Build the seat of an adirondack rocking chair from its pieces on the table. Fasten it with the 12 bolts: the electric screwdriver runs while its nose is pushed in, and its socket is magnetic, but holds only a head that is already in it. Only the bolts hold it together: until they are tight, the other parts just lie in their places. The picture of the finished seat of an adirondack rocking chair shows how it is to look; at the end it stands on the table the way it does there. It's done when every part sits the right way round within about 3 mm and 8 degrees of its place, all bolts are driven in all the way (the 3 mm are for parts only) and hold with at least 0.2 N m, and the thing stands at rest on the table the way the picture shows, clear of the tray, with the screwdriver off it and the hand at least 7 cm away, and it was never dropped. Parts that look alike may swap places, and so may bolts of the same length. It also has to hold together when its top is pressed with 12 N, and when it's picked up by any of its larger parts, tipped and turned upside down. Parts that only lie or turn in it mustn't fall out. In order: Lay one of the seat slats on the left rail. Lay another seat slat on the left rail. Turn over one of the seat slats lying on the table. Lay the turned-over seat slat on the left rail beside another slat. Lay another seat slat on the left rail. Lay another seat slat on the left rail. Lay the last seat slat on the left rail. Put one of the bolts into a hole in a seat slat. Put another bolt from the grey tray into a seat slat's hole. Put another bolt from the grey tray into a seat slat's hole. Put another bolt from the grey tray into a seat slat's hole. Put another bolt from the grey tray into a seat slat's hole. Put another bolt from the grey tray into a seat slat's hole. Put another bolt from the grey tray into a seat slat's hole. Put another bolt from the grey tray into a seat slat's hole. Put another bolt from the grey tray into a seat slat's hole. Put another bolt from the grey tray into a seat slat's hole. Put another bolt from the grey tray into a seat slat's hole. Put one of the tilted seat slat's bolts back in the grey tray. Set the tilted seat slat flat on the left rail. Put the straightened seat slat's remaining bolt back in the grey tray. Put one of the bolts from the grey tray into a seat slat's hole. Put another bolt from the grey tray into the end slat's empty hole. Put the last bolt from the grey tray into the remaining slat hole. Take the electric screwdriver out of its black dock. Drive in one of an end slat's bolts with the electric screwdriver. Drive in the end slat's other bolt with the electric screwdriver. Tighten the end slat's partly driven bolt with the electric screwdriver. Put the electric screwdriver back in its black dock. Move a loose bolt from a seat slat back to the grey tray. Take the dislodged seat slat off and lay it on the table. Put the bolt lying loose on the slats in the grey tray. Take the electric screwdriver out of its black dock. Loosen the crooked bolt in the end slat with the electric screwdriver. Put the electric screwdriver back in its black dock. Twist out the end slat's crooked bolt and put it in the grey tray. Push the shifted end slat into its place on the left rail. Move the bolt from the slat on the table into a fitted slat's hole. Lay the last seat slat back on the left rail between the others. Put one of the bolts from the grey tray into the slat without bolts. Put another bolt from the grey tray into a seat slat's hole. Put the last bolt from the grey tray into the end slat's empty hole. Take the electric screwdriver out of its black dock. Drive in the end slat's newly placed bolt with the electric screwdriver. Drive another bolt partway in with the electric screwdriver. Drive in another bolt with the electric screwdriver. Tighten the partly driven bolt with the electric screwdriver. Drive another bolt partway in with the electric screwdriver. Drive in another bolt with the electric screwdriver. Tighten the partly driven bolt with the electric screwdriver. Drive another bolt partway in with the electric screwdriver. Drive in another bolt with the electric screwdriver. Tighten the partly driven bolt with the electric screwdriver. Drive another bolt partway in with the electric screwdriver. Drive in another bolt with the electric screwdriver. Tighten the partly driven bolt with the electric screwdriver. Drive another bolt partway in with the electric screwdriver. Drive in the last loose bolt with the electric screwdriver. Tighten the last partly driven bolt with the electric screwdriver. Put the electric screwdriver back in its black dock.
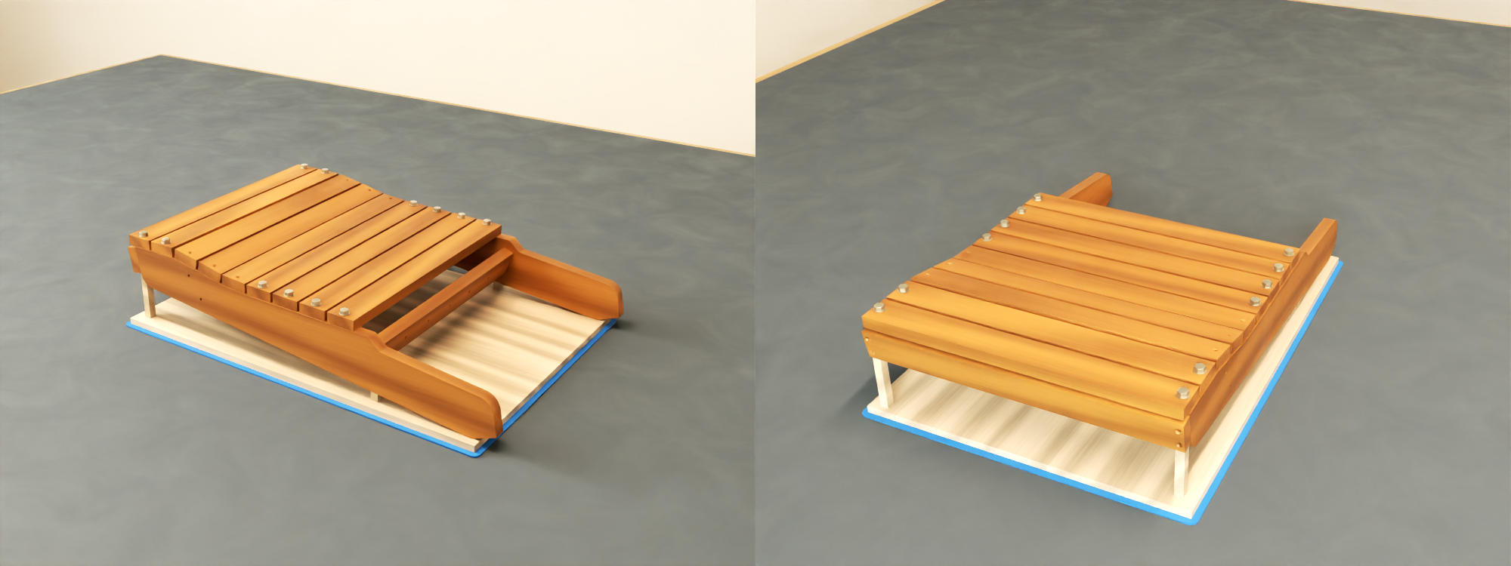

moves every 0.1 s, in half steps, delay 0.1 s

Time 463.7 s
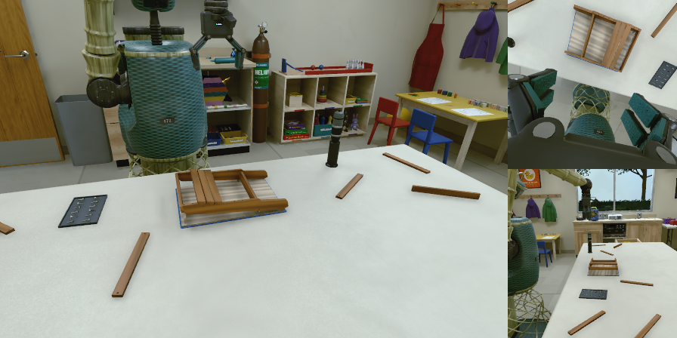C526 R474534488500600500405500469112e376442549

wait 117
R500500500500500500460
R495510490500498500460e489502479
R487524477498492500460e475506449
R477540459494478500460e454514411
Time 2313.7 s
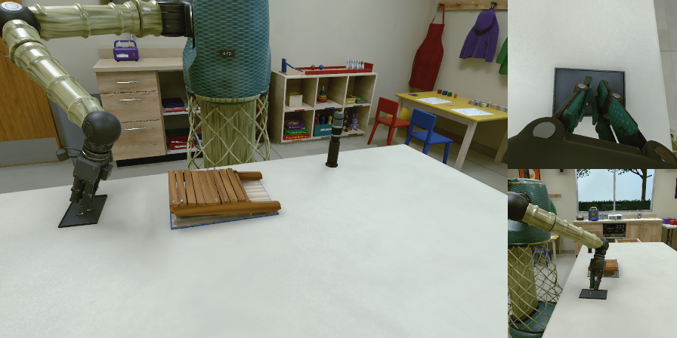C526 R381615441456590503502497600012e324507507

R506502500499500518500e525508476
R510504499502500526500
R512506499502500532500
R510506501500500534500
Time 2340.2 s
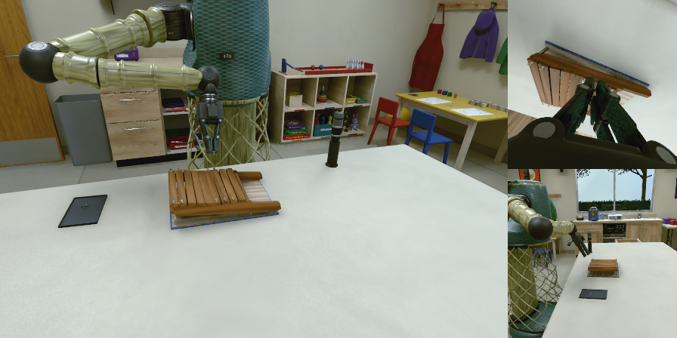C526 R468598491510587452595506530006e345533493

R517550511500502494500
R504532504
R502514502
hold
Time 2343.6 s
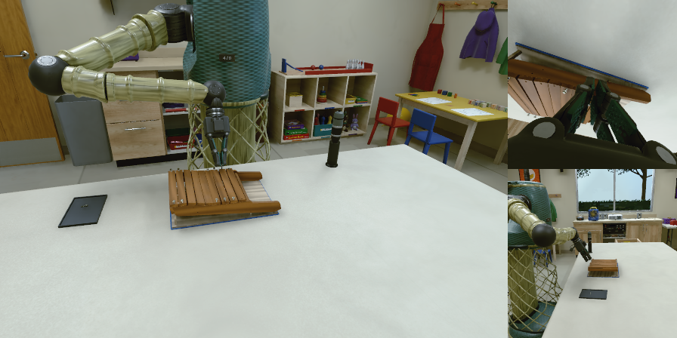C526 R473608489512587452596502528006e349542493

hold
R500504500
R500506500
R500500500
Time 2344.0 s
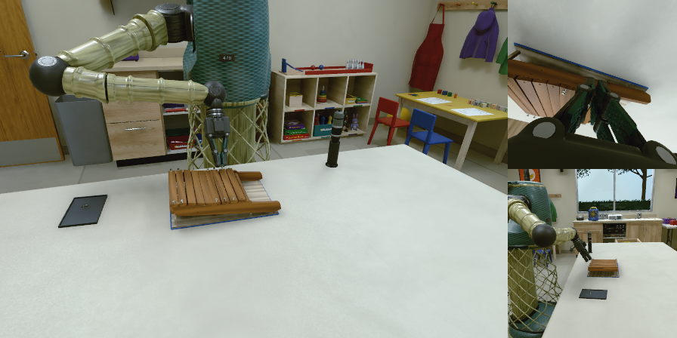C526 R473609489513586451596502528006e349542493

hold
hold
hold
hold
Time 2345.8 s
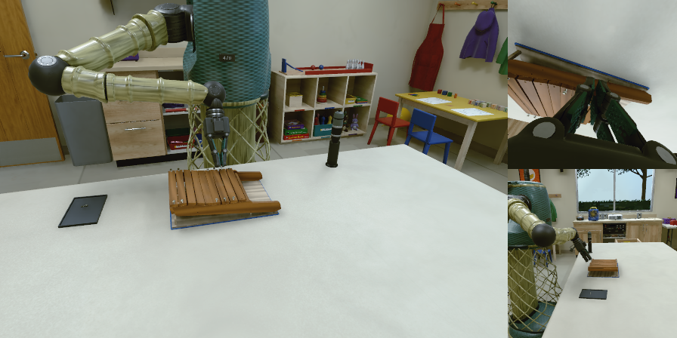C526 R473609489512587451596502528006e349542493

R502500502
R500500504
hold
R498500502
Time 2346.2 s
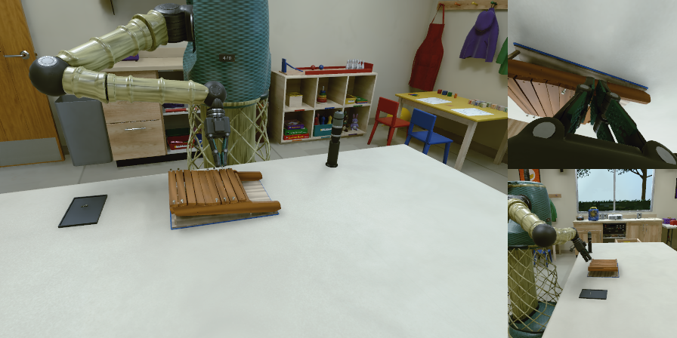C526 R473609489512587452596502528006e350542493

R498502500
hold
R500502498
R500504498
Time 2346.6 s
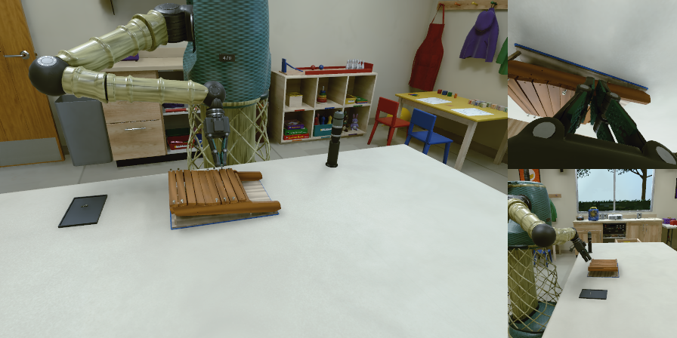C526 R473609489513586451596502528006e349542493

hold
R500500500
hold
hold
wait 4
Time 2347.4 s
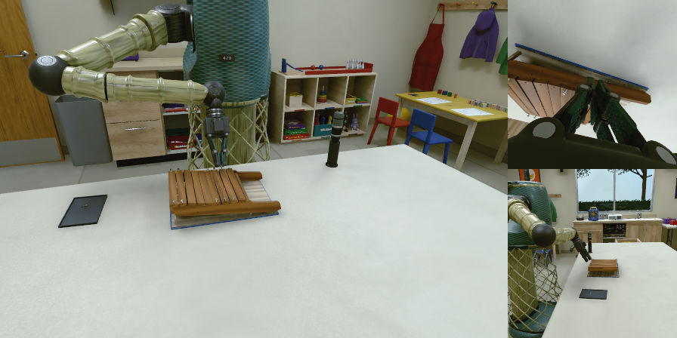C526 R473609489512587451596502528006e349542493

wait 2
R500498498
hold
R502500498
R502502498
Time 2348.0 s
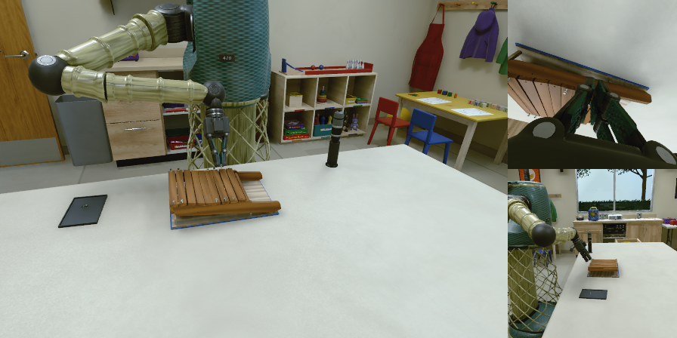C526 R473609489512587452596502528006e349542493

R500502498
R500502498
R502502500
hold
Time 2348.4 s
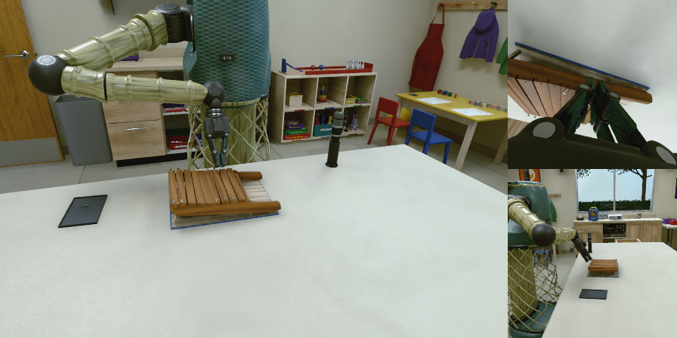C526 R473609489512586451596502528006e349542493

R504502500
R504502502
hold
R500502504
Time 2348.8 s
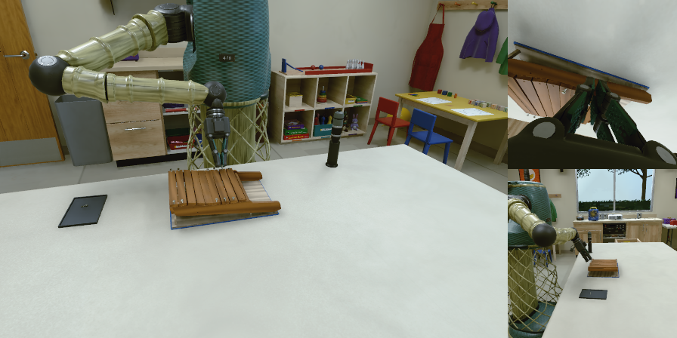C526 R473609489512586451596502528006e350542493

hold
R498502504
R498502502
R498502500
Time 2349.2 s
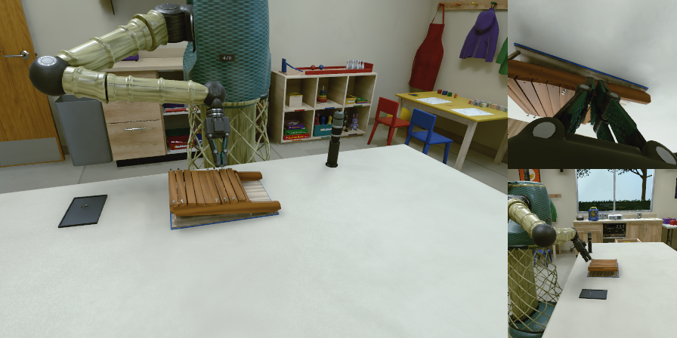C526 R473609489512586451596502528006e350542493

R498500498
R498498498
hold
R502500498
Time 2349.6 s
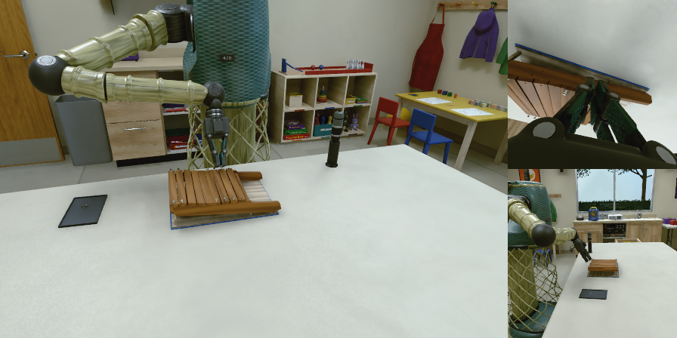C526 R473609489512587452596502528006e349542493

hold
R502502500
R502504502
R502504502
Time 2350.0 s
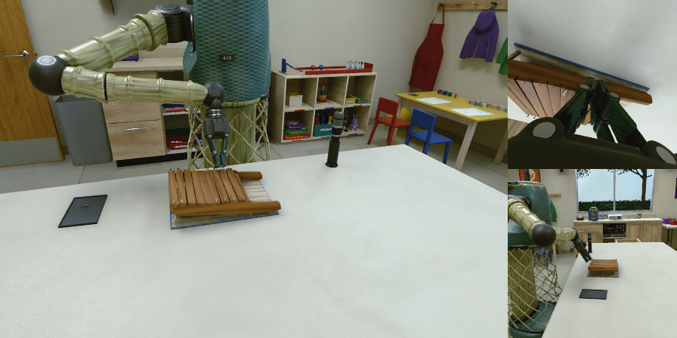C526 R473609489512587452596502528006e349542493

R502504500
R500504500
R500504500
R500504500
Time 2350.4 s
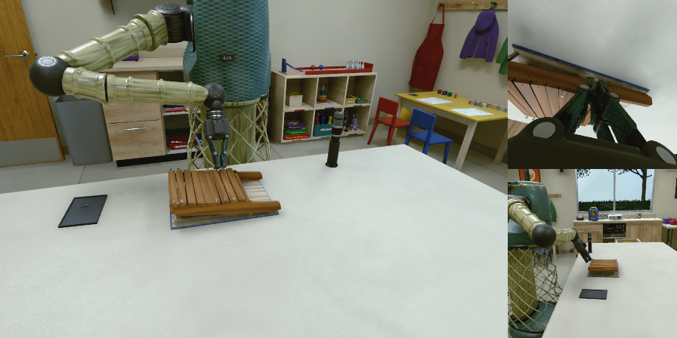C526 R473610489512587452596502528006e349542493

R502504500
hold
hold
hold
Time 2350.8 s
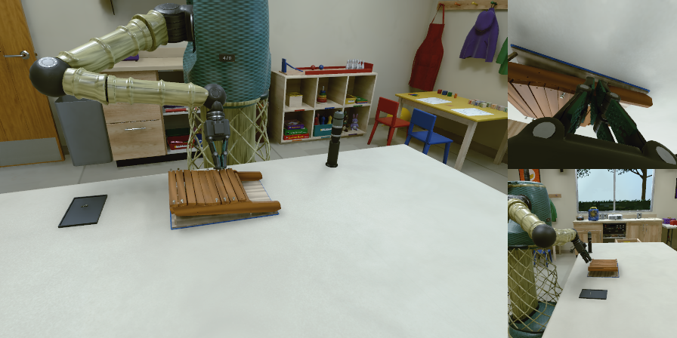C526 R473611489512587451596502528006e350543493

hold
hold
hold
hold
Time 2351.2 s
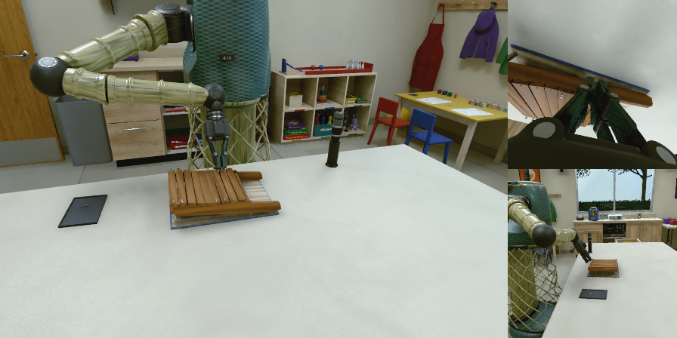C526 R473611489512587451596502528006e350543493

hold
hold
hold
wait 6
R500498500
